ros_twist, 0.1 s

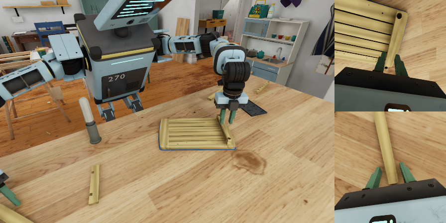R 556 -559 16, 33 22 -92, 57 -82 0, 51. L 670 198 80, -1 1 -100, 56 83 0, 25. Base. Camera 1020 -321 506, -70 46 -55, 56 83 -1

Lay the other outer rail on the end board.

right_twist: {linear: {x: 0.001, y: -0.007, z: -0.002}, angular: {x: 0.00, y: 0.00, z: 0.00}}
right_gripper: {position: 0.015}
left_twist: {linear: {x: 0.000, y: 0.000, z: 0.000}, angular: {x: 0.00, y: 0.00, z: 0.00}}
left_gripper: {position: 0.025}
cmd_vel: {linear: {x: 0.000, y: 0.000}, angular: {z: 0.00}}
